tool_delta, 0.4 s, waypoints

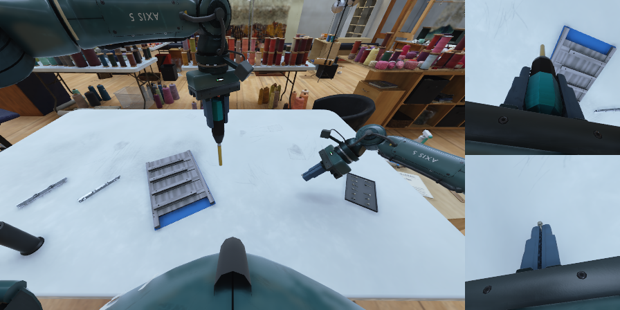R 259 417 352, -62 79 -1, 25 20 95, 2. L -40 207 368, 0 100 0, -82 0 -57, 33. Base. Head 0 42. Camera 491, 0 67 74, 100 0 0

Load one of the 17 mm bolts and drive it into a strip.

R614470585511543481498 L500500499500500500467
